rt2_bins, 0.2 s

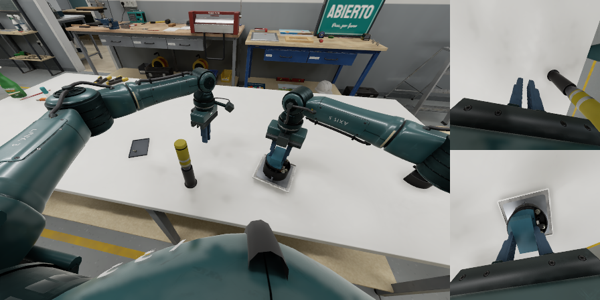R 529 -101 110, 0 1 -100, -31 -95 0, 36. L 549 169 128, -12 1 -99, -97 20 12, 11. Base. Camera 109 15 528, 69 13 -71, 18 -98 0

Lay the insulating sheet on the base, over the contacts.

0 128 128 125 128 128 128 193 128 128 128 128 128 128 230 128 128 128
